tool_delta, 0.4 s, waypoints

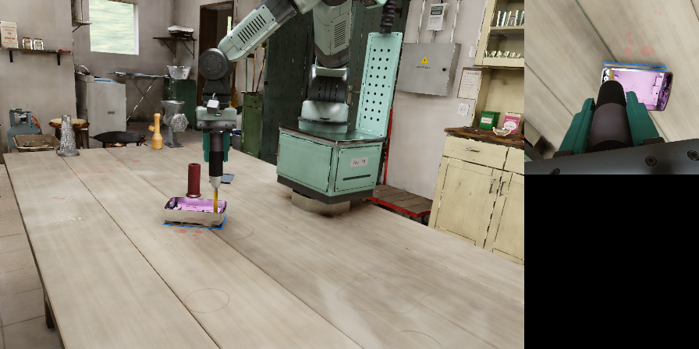R -100 229 965, 4 100 -1, -98 3 -21, 36. Camera 420, 2 27 96, 100 -8 0

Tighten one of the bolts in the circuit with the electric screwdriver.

R505493504497498500464
